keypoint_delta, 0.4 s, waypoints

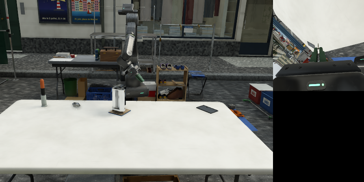R 56 526 1890, 70 70 -14, -50 62 61, 6. Base. Camera 1518, 1 31 95, 100 -2 0

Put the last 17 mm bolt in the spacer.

R421493524491488457512478459 B500500500
